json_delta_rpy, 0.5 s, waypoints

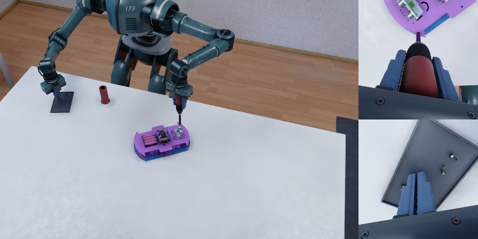R 505 -167 30, 0 2 -100, -95 33 0, 2. L 365 465 173, -1 2 -100, -9 -100 -1, 35. Base. Camera 1404 1029 1378, -59 -32 -74, -48 88 0

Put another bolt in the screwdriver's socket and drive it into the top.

{"right": {"position": {"x": -2.4, "y": 93.7, "z": 31.0}, "rotation": {"roll": 29.1, "pitch": -7.1, "yaw": 2.9}, "grip": 0.00}, "left": {"position": {"x": 18.9, "y": -46.6, "z": 48.9}, "rotation": {"roll": -0.7, "pitch": -0.1, "yaw": 0.1}, "grip": 0.00}, "base": {"forward": 0.0, "left": 0.1, "turn_left": 0.0}}
